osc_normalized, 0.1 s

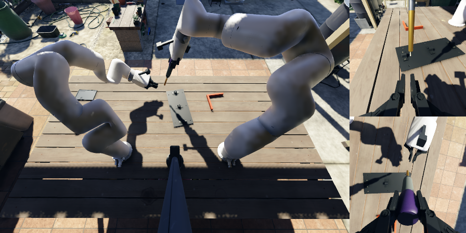R 491 15 314, 2 32 -95, 98 20 9, 34. L 510 150 105, -7 -86 -51, -100 8 -1, 10. Camera -96 0 788, 46 0 -89, 0 -100 0

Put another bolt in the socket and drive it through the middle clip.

[-0.086, -0.049, -0.030, -0.065, 0.007, -0.001, 1.00, -0.005, 0.033, -0.017, 0.045, -0.007, -0.024, 0.78]
